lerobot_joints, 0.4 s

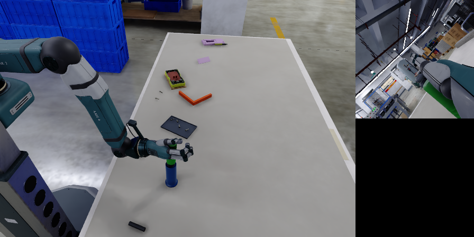R joints 95 74 92 -87 90, 37 -684 973, 53 -83 15, -84 -52 12, 0, tips 65 96 80, 23 80 104, 5 84 111. Torso joints 710. Base. Camera -517 -731 1551, 74 11 -66, 14 -99 0
{"j1.pos": 94.8, "j2.pos": 73.9, "j3.pos": 92.2, "j4.pos": -86.8, "j5.pos": 89.7, "grip.pos": 0, "thumb_x.pos": 64.5, "thumb_y.pos": 96.0, "thumb_z.pos": 79.9, "index_x.pos": 22.7, "index_y.pos": 80.1, "index_z.pos": 104.3, "middle_x.pos": 5.1, "middle_y.pos": 83.9, "middle_z.pos": 111.1, "t1.pos": 710.3, "forward.pos": 0.0, "left.pos": 0.0, "turn_left.pos": 0.0}

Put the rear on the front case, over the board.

{"j1.pos": 95.3, "j2.pos": 69.5, "j3.pos": 97.0, "j4.pos": -81.0, "j5.pos": 90.1, "grip.pos": 0, "thumb_x.pos": 64.5, "thumb_y.pos": 96.1, "thumb_z.pos": 79.8, "index_x.pos": 22.6, "index_y.pos": 80.2, "index_z.pos": 104.4, "middle_x.pos": 5.0, "middle_y.pos": 84.1, "middle_z.pos": 111.1, "t1.pos": 710.3, "forward.pos": -0.2, "left.pos": 0.0, "turn_left.pos": 0.0}
